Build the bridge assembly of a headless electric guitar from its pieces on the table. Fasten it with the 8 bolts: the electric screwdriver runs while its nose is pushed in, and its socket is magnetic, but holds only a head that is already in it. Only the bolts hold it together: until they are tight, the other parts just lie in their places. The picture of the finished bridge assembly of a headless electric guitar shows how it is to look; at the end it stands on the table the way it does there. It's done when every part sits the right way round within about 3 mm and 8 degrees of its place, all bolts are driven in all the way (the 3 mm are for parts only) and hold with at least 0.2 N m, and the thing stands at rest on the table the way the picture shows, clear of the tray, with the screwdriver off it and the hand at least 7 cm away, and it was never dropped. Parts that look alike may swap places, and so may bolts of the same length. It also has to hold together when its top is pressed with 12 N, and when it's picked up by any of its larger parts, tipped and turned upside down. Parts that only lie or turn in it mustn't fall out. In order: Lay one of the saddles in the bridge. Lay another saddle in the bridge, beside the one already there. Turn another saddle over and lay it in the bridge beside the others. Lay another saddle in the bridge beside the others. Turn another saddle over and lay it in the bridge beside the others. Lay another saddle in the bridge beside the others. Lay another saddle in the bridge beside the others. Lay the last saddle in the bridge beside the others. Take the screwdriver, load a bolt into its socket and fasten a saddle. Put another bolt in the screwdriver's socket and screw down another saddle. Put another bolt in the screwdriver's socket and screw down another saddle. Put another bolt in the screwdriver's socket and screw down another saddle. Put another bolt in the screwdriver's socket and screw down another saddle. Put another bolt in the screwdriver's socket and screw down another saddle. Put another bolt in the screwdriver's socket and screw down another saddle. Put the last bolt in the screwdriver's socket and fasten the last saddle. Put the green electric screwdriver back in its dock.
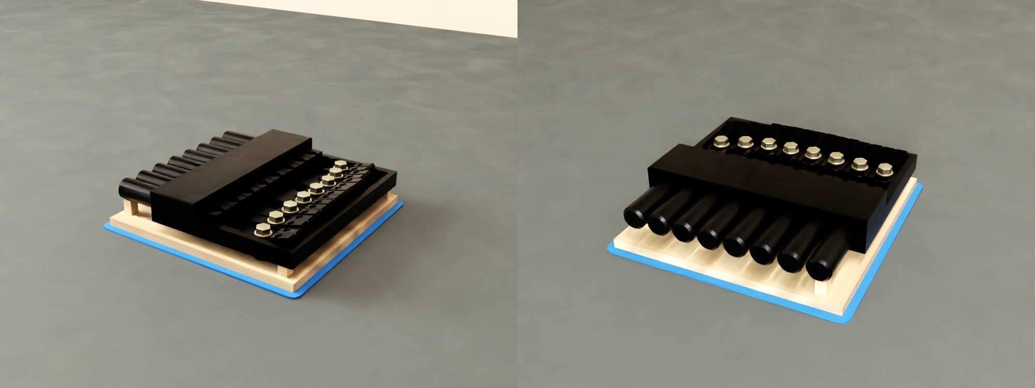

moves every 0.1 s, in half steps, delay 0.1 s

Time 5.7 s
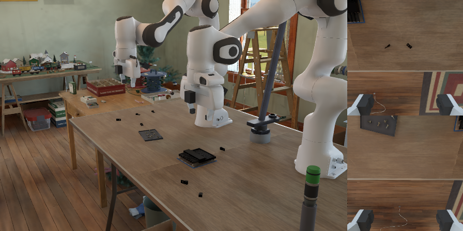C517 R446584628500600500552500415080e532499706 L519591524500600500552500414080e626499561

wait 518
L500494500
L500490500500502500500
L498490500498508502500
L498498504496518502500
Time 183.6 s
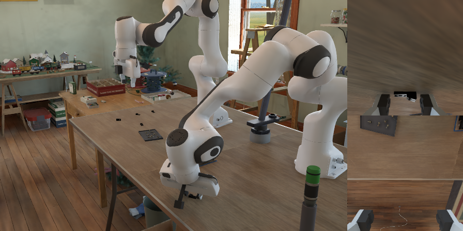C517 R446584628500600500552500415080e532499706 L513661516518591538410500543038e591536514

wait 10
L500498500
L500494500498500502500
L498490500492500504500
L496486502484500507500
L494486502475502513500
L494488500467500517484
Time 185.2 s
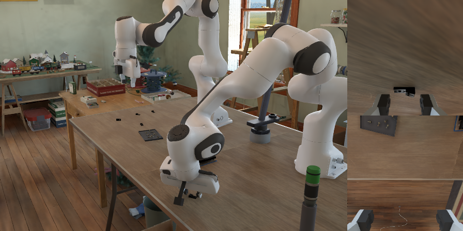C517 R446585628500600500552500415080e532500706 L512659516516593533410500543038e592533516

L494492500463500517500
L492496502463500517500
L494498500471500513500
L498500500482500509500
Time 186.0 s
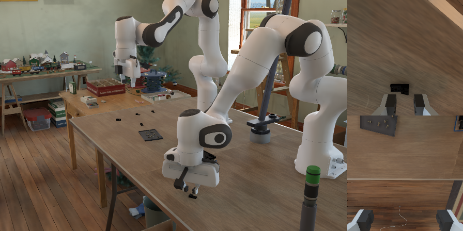C517 R446585628500600500552500415080e532500706 L510657516500600500410500544022e590524529

hold
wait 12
L500504500
L502508500
L502514500
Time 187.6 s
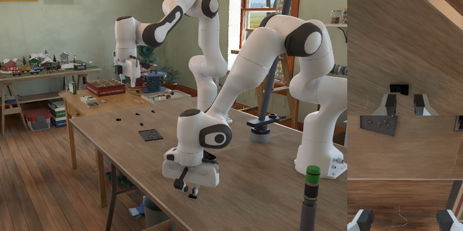C517 R446584628500600500552500415080e532500706 L510658516500600500410500544022e590524529

L500514500498502500500
L500514500
L500512500
L500508500
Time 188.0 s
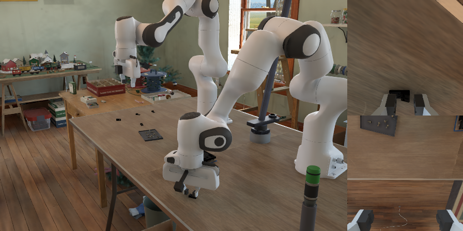C517 R446584628500600500552500415080e532500706 L511660515500600500411500545022e589526528

L500504500
hold
L500500500500500500485
L500500500
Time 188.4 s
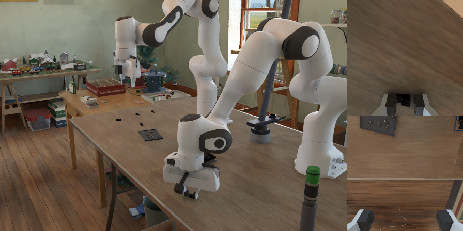C517 R446584628500600500552500415080e532500706 L511662515500600500411500545022e588527528

hold
hold
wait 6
Le509504484
hold
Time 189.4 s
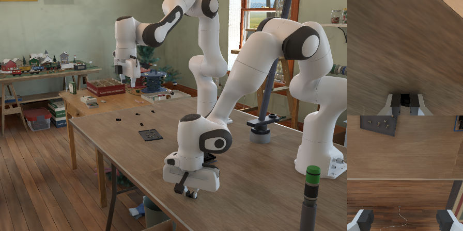C517 R446584628500600500552500415080e532500706 L511662515500600500411500545011e588527528

L500500500502500500500
hold
hold
L500500500
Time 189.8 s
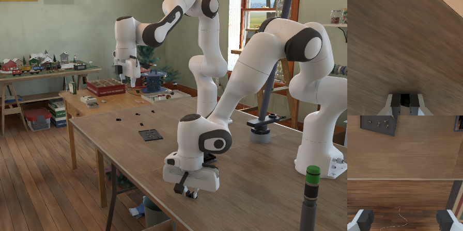C517 R446585629500600500552500415080e532499706 L511662516500600500411500545011e589527526

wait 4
L500496500
L500490500
L502484508500506500500
L505480520500514500500
L510480538500528500500
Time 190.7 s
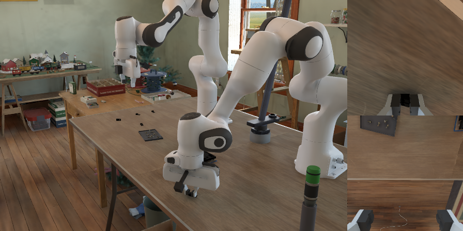C517 R446585628500600500552500415080e532500706 L511660516500600500411500546011e590526526

L516482557500540500500
L519484575500552500500
L522484589500562498500
L524488597500568498500
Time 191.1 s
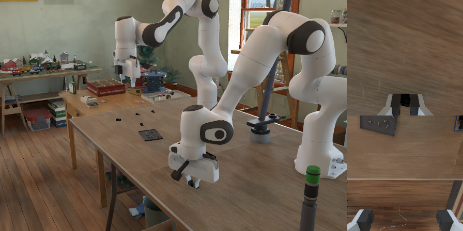C517 R446585628500600500552500415080e532500706 L514656527499600500428500569011e593522529

L526492599500570498500
L528496597502570498500
L528492593502570500500
L530490593502570500500
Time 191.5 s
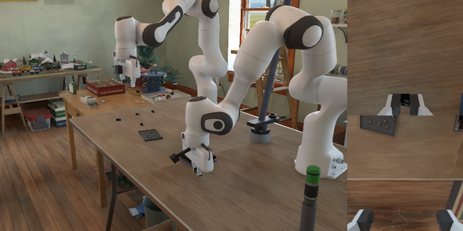C517 R446585628500600500552500415080e532500706 L519654548500600499471501596011e594518534

L530490597500570500500
L528492597500570498500
L524492597500570498500
L522492597502570498500
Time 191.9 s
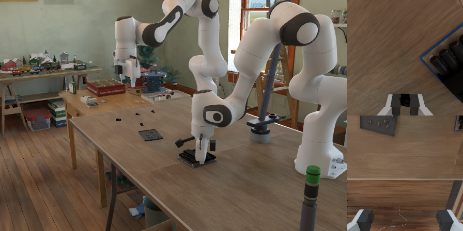C517 R446585628500600500552500415080e532500706 L526652568500600499523501597011e595515538

L524492601502570498500
L522496593502564500500
L519500579500556500500
L514506557500542500500
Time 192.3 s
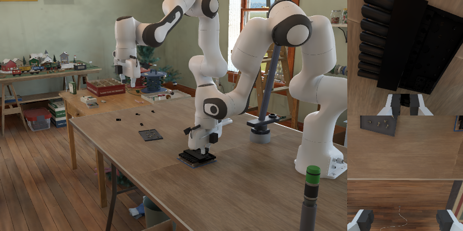C517 R446584628500600500552500415080e532500706 L531651589500600499568500573011e593516542

L510512540500530500500
L507514522502516498500
L506514510502506498500
L502508502
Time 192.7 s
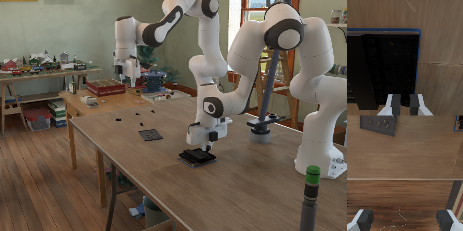C517 R446584628500600500552500415080e532499706 L533653598501600499584500555011e589518543

L500504500
hold
hold
hold
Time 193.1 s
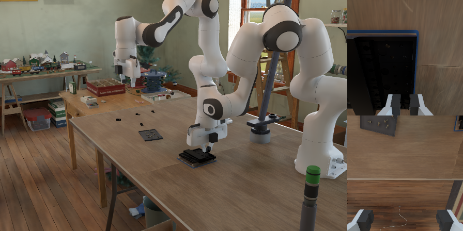C517 R446584628500600500552500415080e532499706 L533654598501600500584499555011e588519543

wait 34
L502502500500500502500
L504504498
L502506498
L500508500500502500500
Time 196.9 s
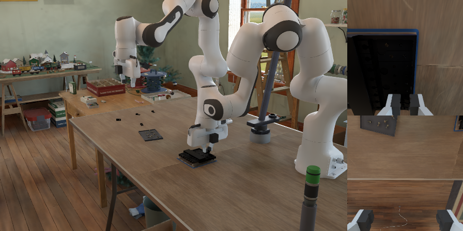C517 R446584628500600500552500415080e532500706 L534654598500600500584500555011e588519543

L500508500500504500500
L502506500500504500500
L500506498
L500506500
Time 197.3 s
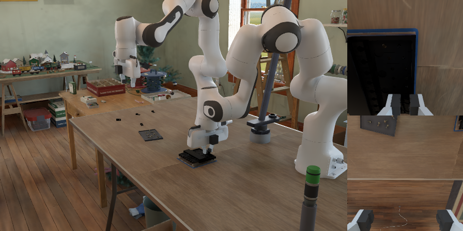C517 R446584628500600500552500415080e532500706 L534656598500600500585500553011e587520543

L500504500500496500500
L500502500500492500500
hold
hold
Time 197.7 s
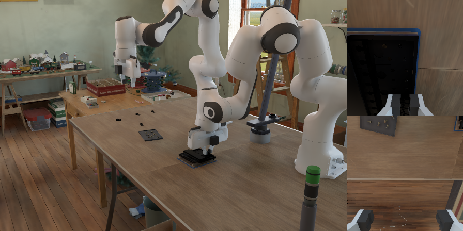C517 R446584628500600500552500415080e532500706 L534657598500600500583500556011e586521543

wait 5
L500500500500500500515
L500500500500500500508
hold
hold
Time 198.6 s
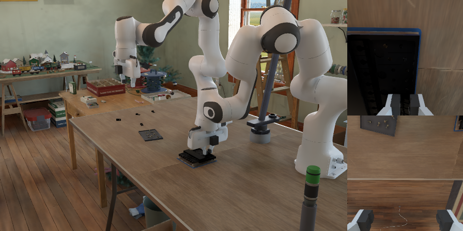C517 R446584628500600500552500415080e532500706 L534657598500600500583500556018e586521543

L500496500
L500488500500500500503
L500480500
L500478500
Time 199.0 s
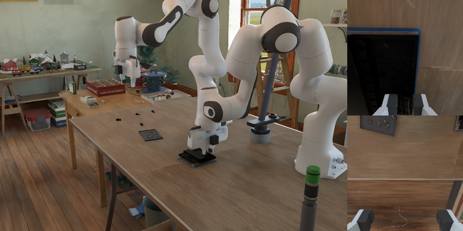C517 R446585628500600500552500415080e532500706 L534656598500600500583500556019e587520543

L500480500
hold
hold
hold
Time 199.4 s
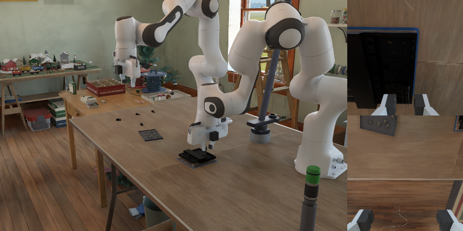C517 R446584628500600500552500415080e532500706 L534652598500600500583500556022e590517543

hold
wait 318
L500496500
L500492502
L500482498500498500500
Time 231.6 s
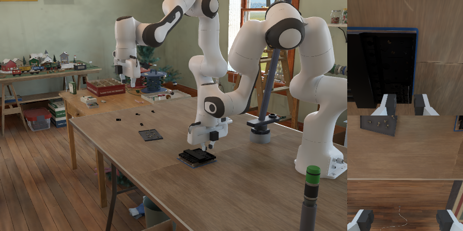C517 R446584628500600500552500415080e532500706 L534651598500600500583500556022e590517543

L499468486500494502500
L495452472500486502516
L496438458500480502500
L494432448500476502500
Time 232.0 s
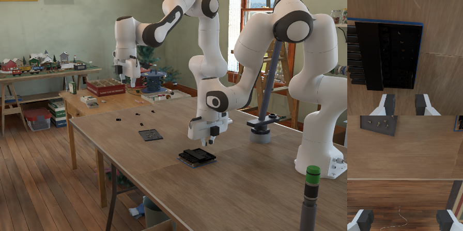C517 R446585628500600500552500415080e532500706 L533644594499600500579501561032e597512544

L494436446500474502500
L492444446500472500500e568464539
L494450448500474500500e559474522
L496454450500476500500e551490480
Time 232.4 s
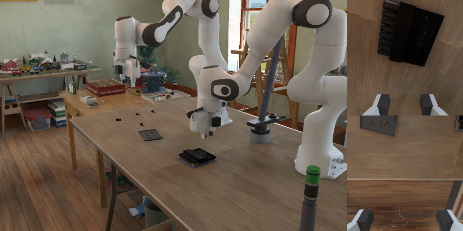C517 R446585628500600500552500415080e532500706 L532630583497600499566502575038e612503549

L496452450500476502500e548500444
L494444446500474502500
L495432438500470502500
L495422430500466502500
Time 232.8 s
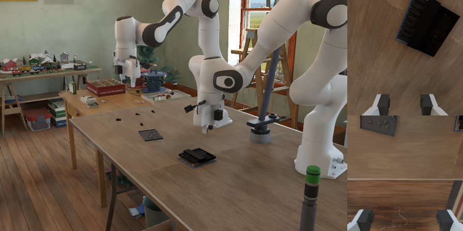C517 R446585628500600500552500415080e532500706 L531620572496600499551503586038e623503541

L493418424500464504500
L491418424500464504500e563512467
L491420428500464502500
L493422430500464502500
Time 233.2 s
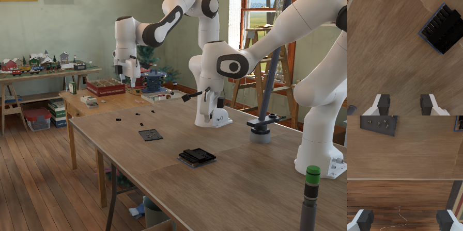C517 R446585628500600500552500415080e532500706 L530603556493600498527504596038e638505530

L495422428502462504500e547510488
L497424426502462504500
L501430424502460504500
L509440420502456504500e540506502
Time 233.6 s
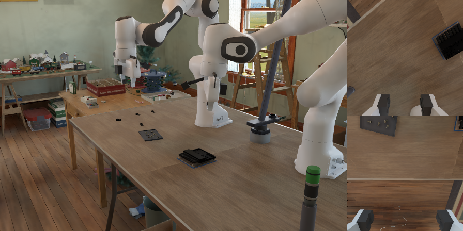C517 R446585628500600500552500415080e532500706 L529587541491600497499503600038e648507527

L521454419504448506500
L535468417504440506500e554508512
L554486414506434508500
L566496415506432510500e573514521
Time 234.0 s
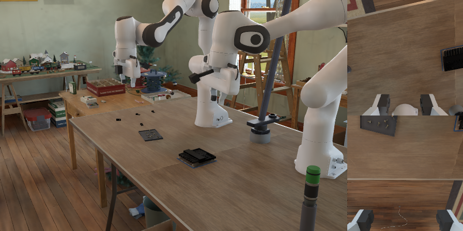C517 R446585628500600500552500415080e532500706 L535578524487599496460499592038e658509528

L572500411508430510500
L567500417510428510500e561512532
L563502417510428510500
L561504418510430510500e541506538
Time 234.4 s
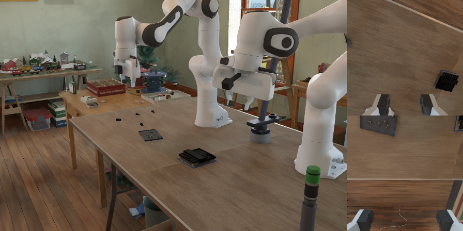C517 R446585629500600500552500415080e532500706 L549578506482598494419489558038e673512533

L565506419512430510500
L567504419514430513500e534506539
L569502417514430513500
L571502417514430513500e520500539
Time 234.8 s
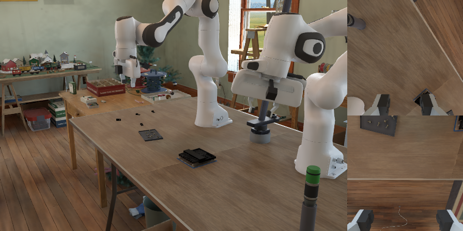C517 R446585628500600500552500415080e532500706 L563579488477597493403478509038e682514541

L571502419514430513500
L569504421515432513500
L569508423515432513500e518510509
L569518429516436511500
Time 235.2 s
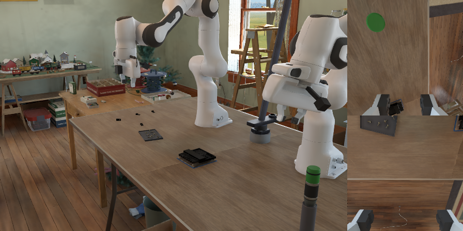C517 R446585628500600500552500415080e532499706 L578580471472596491415471457038e685514547

L570530441516444511500
L568544457514452509500
L565558473510458508500e501496522
L563572487510464506500
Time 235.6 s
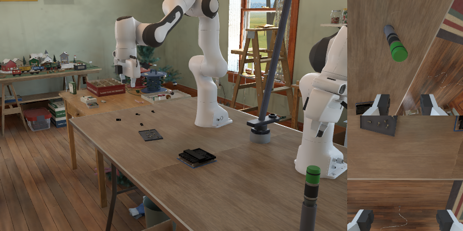C517 R446584628500600500552500415080e532499706 L592587460469594490441472424038e688516549

L566580493510466506500
L570582495510466508500
L572580495510468506500e498496508
L572576493510468506500
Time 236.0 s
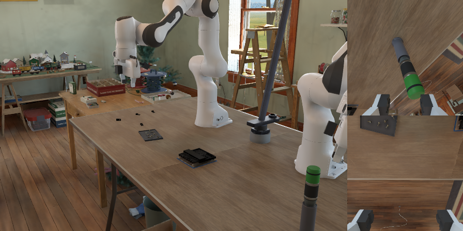C517 R446584628500600500552500415080e532499706 L607604458466593488465476410038e689516553

L572576491510468506500
L572578491510466506500
L570580491512468506500
L570580491512468506500e491502468
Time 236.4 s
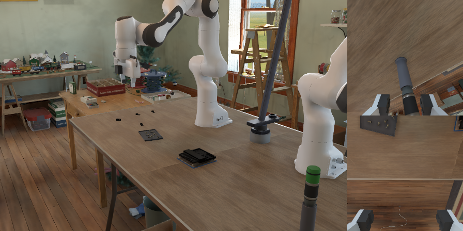C517 R446585628500600500552500415080e532499706 L622620456464592487489482402038e688516551

L572578491512468506500
L572576491510468506500
L570578491512466506500
L564578493512468506500
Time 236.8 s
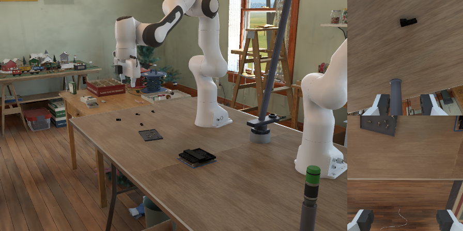C517 R446584628500600500552500415080e532499706 L637637454461591486513491401038e689519544

L556574494510474504500
L544566496508480504500
L528554495506486502500
L516540497502490500500
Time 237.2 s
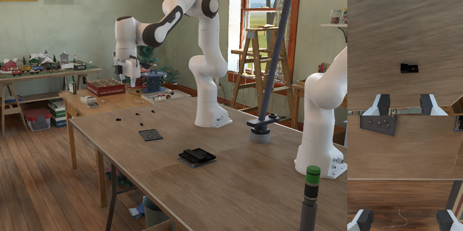C517 R446584628500600500552500415080e532499706 L648652453460590486531499405038e695527537

L504526498
L500514498
hold
hold
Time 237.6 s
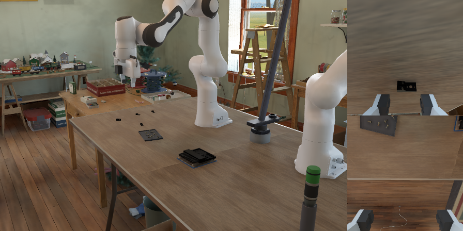C517 R446584628500600500552500415080e532499706 L650657452460591485534499406038e696530533

hold
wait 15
L500502498
L500506496
L500512496
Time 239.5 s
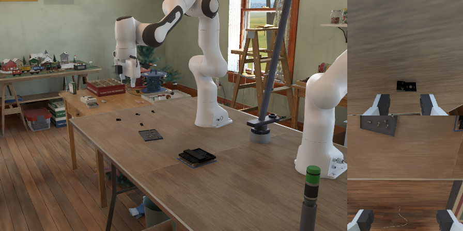C517 R446584628500600500552500415080e532500706 L650657452460591485534499406038e695530532

L500514498
L500514498
L500512498
L500508500
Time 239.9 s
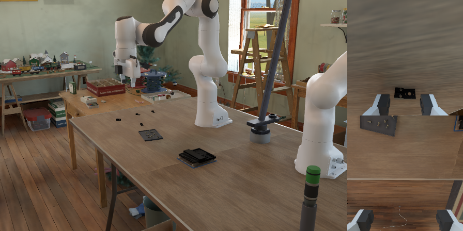C517 R446584628500600500552500415080e532500706 L650660452460591485534499406038e696532530

L500506502
hold
L498500500502500500481
hold
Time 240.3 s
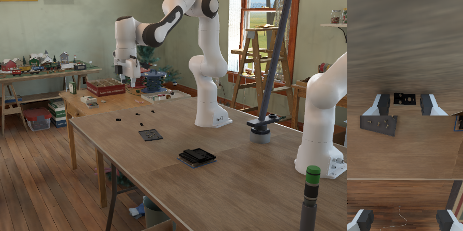C517 R446584628500600500552500415080e532500706 L650661452460591485534499406038e696533529

L500500500
hold
hold
L500500500
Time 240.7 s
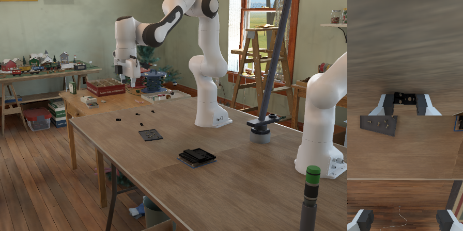C517 R446584628500600500552500415080e532500706 L650661452460591486534500406027e696533529

hold
L500500500500500500490
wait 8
Le492494496
hold
hold
hold
hold
hold
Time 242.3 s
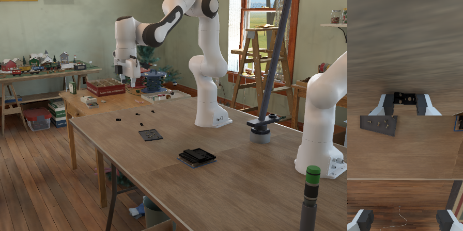C517 R446584628500600500552500415080e532500706 L650661452460591486534500406027e695532529

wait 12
L500496500
L496490502
L483484513502500496500
L469480527504500492500
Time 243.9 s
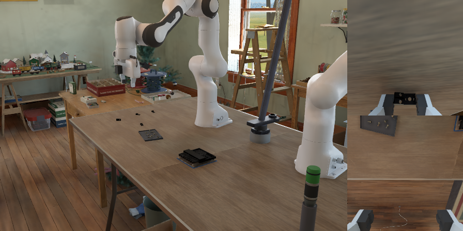C517 R446584629500600500552500415080e532500706 L649660452461591486534500406027e694531529

L452476540506500488500
R500500500 L440476552509498484500
L427478561511498482500
L421484567513498481500
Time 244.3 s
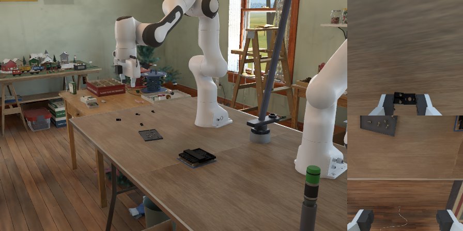C517 R446584628500600500552500415080e532500706 L638655461469595490535501406027e682521528

L419488567513498481500
L419490567513498479500
L423492565513498479500
L425496563511500478500
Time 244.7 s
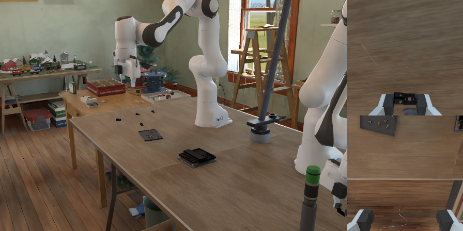C517 R446584628500600500552500415080e532499706 L621652476484599498538504408027e658509527

L427498565511500480500
L425498567511498480500
L421500569513498479500
L417504573513498479500
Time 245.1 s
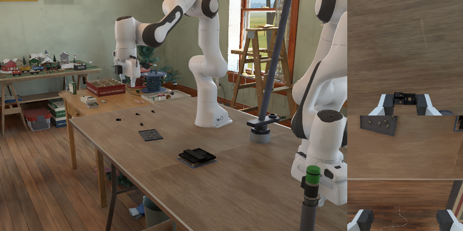C517 R446584629500600500552500415080e532499706 L606652490499600505541505409027e640504532

L415502573511498478500
L417500571511498480500
L417498571511498480500e468506497
L419498571513498481500
